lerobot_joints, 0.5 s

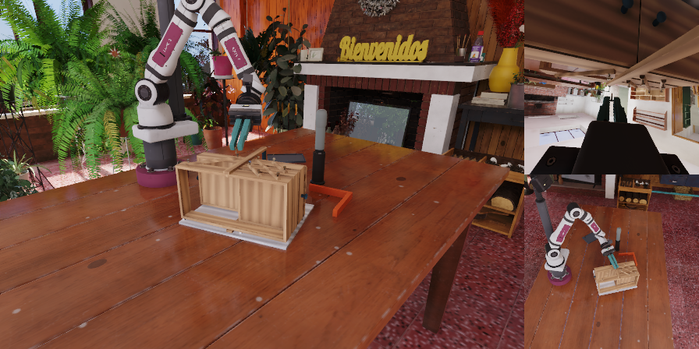R joints -32 29 124 -104 78 -52, 409 -4 200, 55 -73 -42, 80 60 -1, 6. Camera 954 -446 395, -67 65 -36, 69 72 -1
{"j1.pos": -32.0, "j2.pos": 28.9, "j3.pos": 124.1, "j4.pos": -104.3, "j5.pos": 77.6, "j6.pos": -52.2, "grip.pos": 8}

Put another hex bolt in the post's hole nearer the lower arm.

{"j1.pos": -31.0, "j2.pos": 31.4, "j3.pos": 123.3, "j4.pos": -106.5, "j5.pos": 77.2, "j6.pos": -49.8, "grip.pos": 0}
